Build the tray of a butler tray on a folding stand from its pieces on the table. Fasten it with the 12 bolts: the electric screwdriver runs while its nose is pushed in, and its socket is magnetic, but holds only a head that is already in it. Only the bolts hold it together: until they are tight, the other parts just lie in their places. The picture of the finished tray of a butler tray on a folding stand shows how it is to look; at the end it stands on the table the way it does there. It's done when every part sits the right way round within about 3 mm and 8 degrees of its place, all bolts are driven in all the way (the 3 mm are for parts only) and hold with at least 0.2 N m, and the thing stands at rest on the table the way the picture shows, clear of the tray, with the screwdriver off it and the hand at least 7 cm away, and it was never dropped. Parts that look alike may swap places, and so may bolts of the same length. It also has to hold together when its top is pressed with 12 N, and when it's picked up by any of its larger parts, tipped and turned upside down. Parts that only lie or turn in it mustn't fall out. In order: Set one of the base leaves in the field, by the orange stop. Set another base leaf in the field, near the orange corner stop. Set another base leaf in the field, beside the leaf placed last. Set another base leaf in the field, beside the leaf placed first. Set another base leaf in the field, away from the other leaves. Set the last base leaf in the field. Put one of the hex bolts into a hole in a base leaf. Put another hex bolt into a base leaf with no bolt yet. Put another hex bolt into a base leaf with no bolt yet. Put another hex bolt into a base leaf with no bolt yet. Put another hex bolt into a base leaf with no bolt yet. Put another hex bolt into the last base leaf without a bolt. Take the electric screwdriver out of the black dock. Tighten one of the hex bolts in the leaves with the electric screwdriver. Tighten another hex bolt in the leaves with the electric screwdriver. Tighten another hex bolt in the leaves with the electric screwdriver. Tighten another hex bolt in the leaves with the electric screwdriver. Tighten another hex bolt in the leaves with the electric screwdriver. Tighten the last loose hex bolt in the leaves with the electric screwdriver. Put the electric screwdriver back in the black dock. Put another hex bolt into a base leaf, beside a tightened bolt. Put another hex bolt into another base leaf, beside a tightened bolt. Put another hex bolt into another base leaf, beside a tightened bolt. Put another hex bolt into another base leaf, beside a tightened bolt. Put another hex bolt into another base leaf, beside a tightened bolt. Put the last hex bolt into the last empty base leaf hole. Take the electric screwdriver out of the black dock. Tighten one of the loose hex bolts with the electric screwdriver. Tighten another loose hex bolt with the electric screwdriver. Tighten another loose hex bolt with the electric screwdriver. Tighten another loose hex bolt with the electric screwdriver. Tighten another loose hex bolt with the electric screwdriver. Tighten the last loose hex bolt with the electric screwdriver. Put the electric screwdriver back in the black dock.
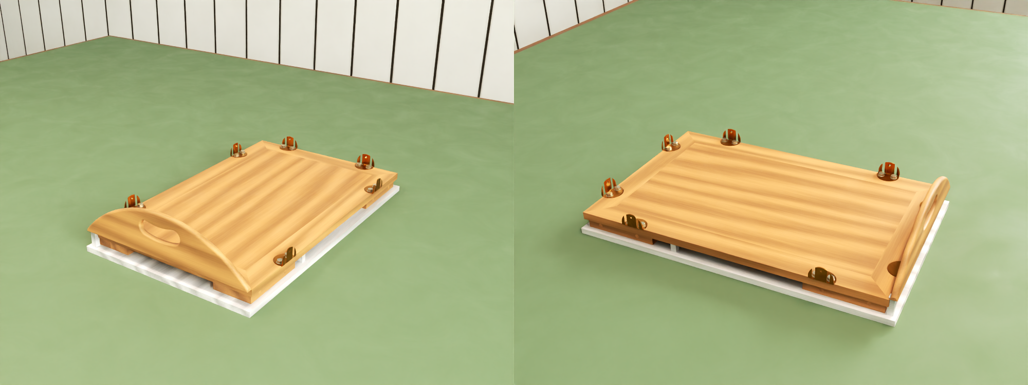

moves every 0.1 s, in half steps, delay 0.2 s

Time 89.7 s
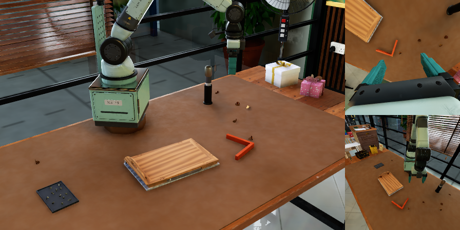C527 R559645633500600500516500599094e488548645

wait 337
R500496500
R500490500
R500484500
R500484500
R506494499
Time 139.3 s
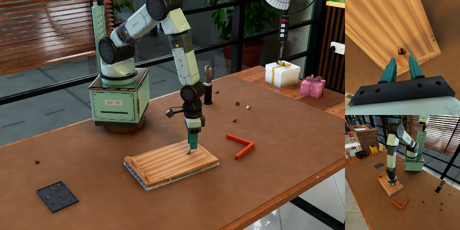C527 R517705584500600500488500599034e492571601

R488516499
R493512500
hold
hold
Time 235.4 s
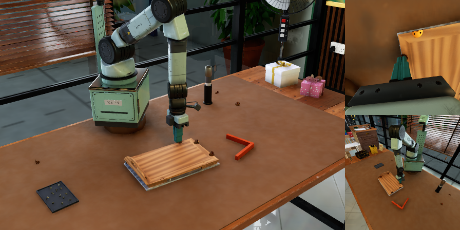C527 R502713607500600500550500413000e496573603

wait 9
R501502498500500500514
R501502498500500500507
hold
hold
hold
hold
hold
hold
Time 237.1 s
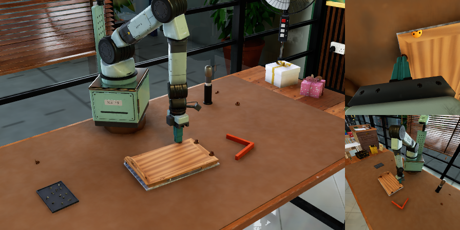C527 R502713607500600500550500413000e496573603

hold
hold
R500498500
hold
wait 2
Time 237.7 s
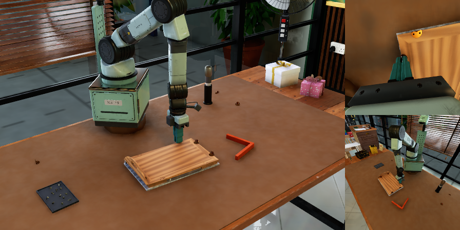C527 R502713607500600500550500413005e496573603

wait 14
R501500498
hold
hold
hold
hold
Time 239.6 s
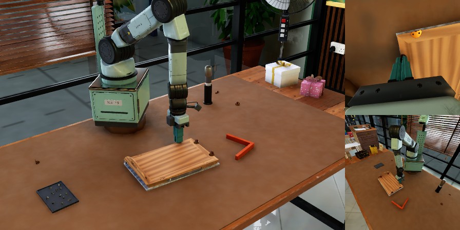C527 R502713606500600500550500413005e496573603

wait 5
R499500502
R499498502
R499496502
R499492502
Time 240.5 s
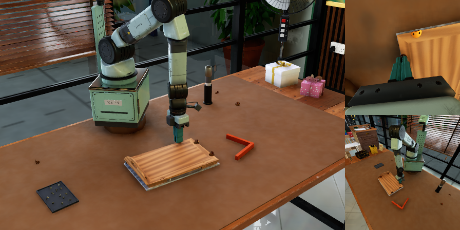C527 R502713607500600500550500413005e496573603

R499490502
R498486499
R498482496
R492480494
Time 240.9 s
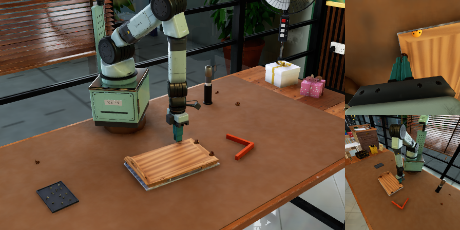C527 R502711607500600500550500413005e495571605

R484480491
R479484488
R479488488
R484492491
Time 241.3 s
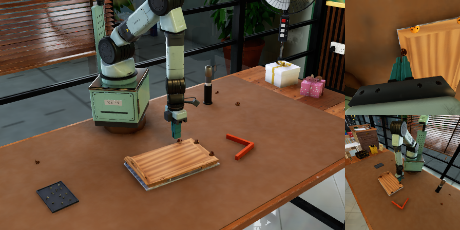C527 R499707605500600500550500413005e492567606

R492496497
hold
hold
hold
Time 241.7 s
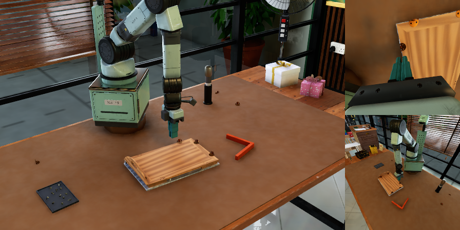C527 R497706604500600500550500413005e490566605

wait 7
R498496499
R498494499
R498490499
R500486500500500500509
R500478500
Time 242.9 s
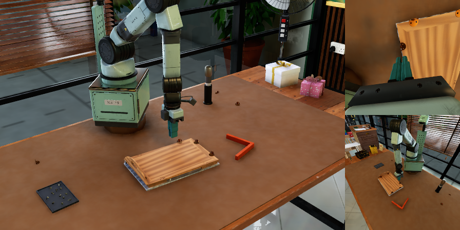C527 R497705604500600500550500413005e490565606

R498474499
R496494495500502500500
R495522494
R498532499
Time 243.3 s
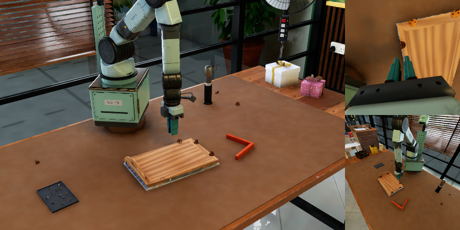C527 R496701604500600500550500413014e489561610

R505526503
R508516506
R508510503
R506506502
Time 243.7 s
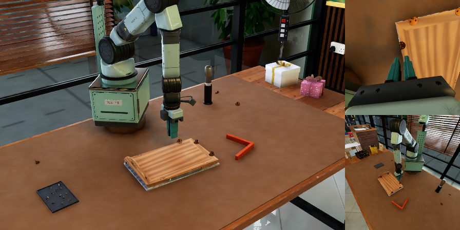C527 R497706604500600500549500413014e490567604

hold
hold
hold
hold
hold
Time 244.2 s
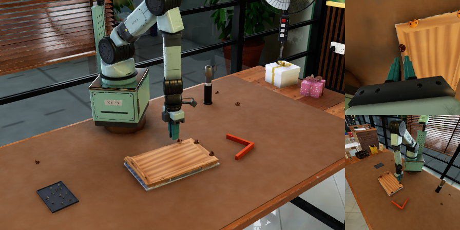C527 R498707604500600500549500413014e491567604

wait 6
R503502502
R508504506
R515508510
R520514514
R520518514
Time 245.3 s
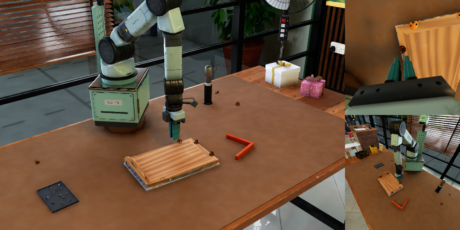C527 R499708605500600500549500413014e493568605

R511520508
R505516503
R500512500
R500508500
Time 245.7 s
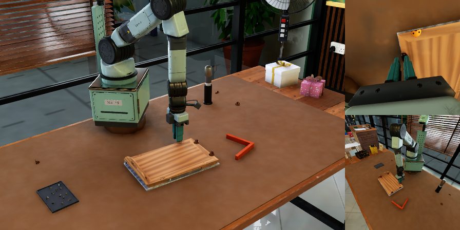C527 R502712607500600500549500413014e495571604

R500506500
R500506500
R500504497
hold
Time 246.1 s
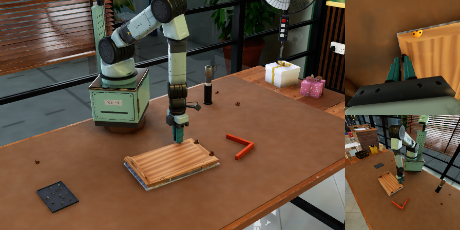C527 R502713607500600500549500413014e496574602

R500502500
R500502500500500500487
hold
hold
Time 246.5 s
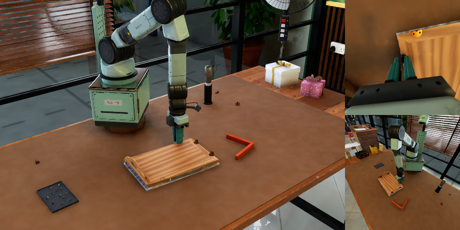C527 R502714607500600500549500413014e496574602

hold
hold
hold
hold
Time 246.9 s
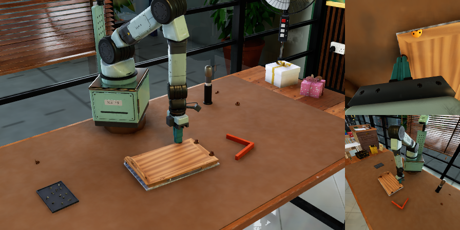C527 R502714607500600500549500413001e496574602

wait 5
R500498500
R500496500
R500490500
R499484502
R494478498
R484472491
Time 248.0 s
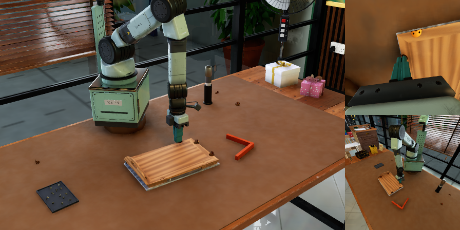C527 R502713607500600500549500413001e496573603

R472470485
R461472479
R467482484
R488500496
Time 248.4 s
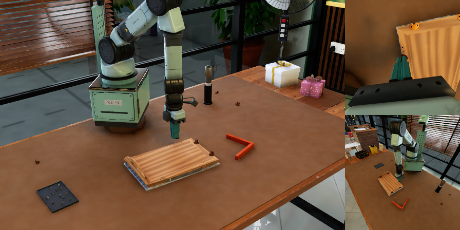C527 R498707605500600500549500413001e492567605

R508512506
R513514507
R509510504
hold
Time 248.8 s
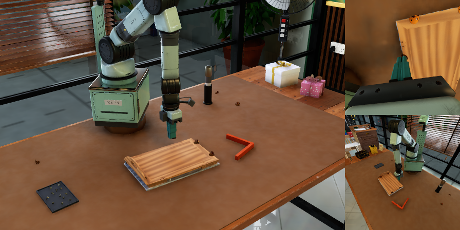C527 R496707604500600500549500413001e489566603

hold
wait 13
R503502502
R508504506
R513508512
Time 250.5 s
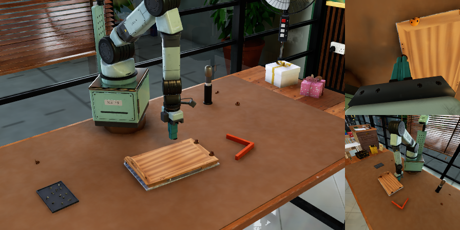C527 R497708604500600500549500413001e490568603

R520512517500498500500
R520516520
R517516514
R509512509
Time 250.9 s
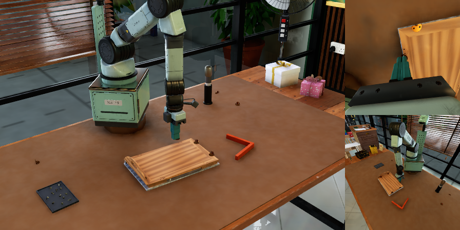C527 R500710607500600500550500413001e493569604

R503510502
R500508500
R501506498
R500504500
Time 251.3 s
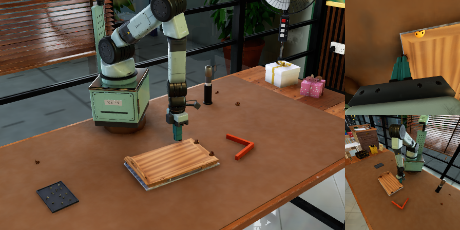C527 R501712608500600500550500413001e496572603

hold
R498502499
R500502500
hold
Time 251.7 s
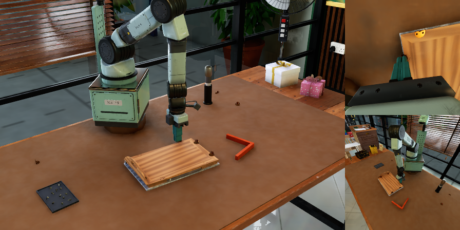C527 R501713608500600500550500413001e496573602

hold
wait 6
R500500497
hold
hold
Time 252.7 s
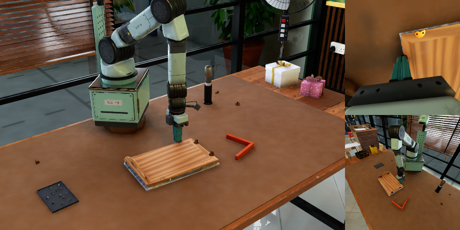C527 R501713608500600500550500413001e496574602

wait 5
R500502500
hold
R500504500
hold
R500502500
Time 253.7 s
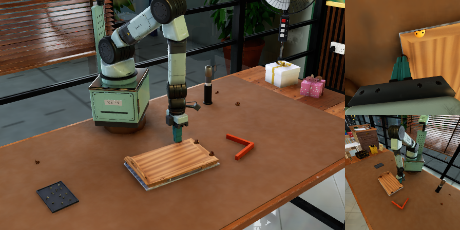C527 R501714608500600500550500413001e496574602

R500502500
R500504500
R501504498
R502504497
hold
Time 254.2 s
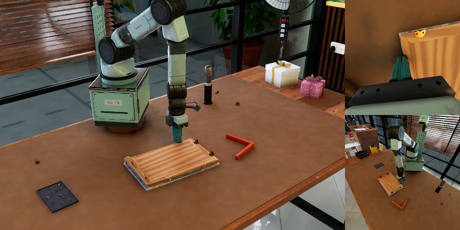C527 R501714608500600500550500413001e496574601

R503502495
hold
hold
R501502498
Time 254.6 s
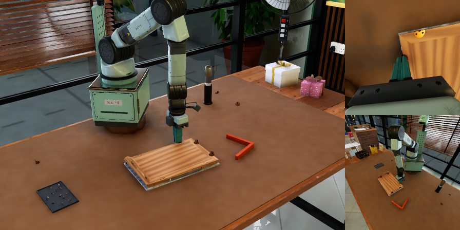C527 R502714608500600500550500413001e496574601

hold
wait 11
R501502498500500500514
R501502498500500500507
hold
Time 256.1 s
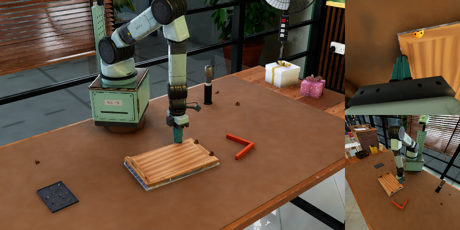C527 R502714607500600500550500413001e496574602

hold
hold
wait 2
R499498502
hold
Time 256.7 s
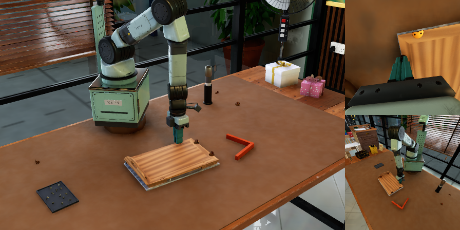C527 R502715607500600500550500413006e496575602

R500498500
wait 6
R501500498
hold
R502500497
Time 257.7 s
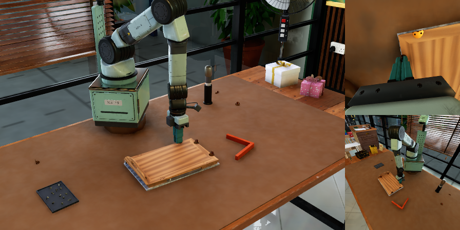C527 R502714607500600500550500413006e496574602

hold
hold
hold
R501500498
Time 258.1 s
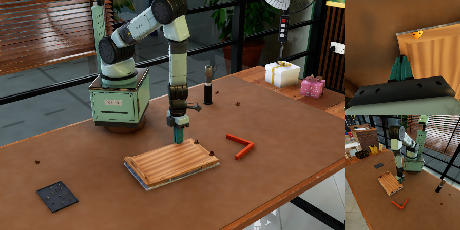C527 R502714607500600500550500413006e496574602

hold
hold
hold
hold
hold
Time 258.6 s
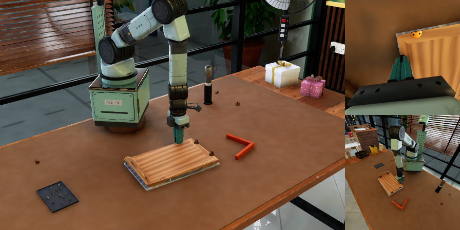C527 R502714607500600500550500413006e496574602

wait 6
R500500503
R500498503
R498496503
R499494502
R500490500
R498486499
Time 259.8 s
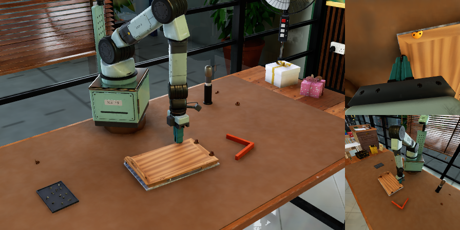C527 R502714607500600500550500413006e496574603

R494484498
R487480493
R484480488
R479484488
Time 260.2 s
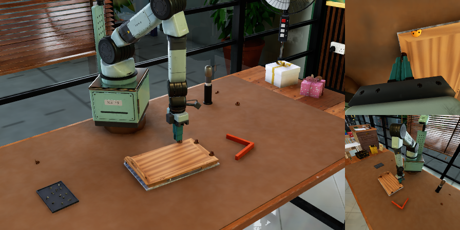C527 R502711607500600500550500413006e495571604

R479490488
R486494492
R493494495
hold
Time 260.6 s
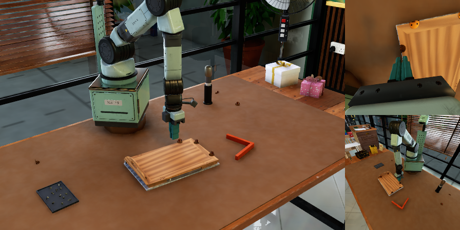C527 R498708604500600500550500413006e491568604

hold
hold
hold
hold
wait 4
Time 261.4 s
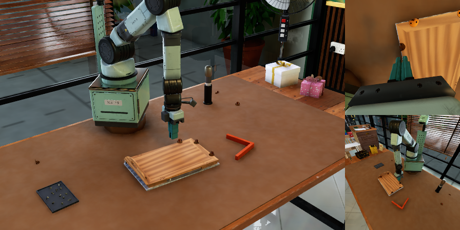C527 R497707604500600500550500413006e491567604

hold
R500498500
R500492500
R500486500
R500482500
R511478498
R528476495
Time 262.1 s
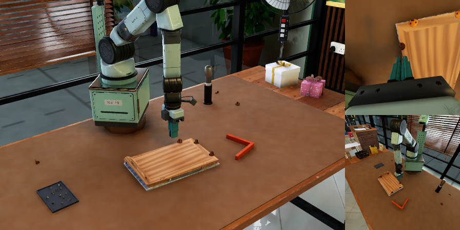C527 R497705604500600500550500413006e490566605

R559484490
R587494488500502500507
R601502503500504500500
R603506522500506500500
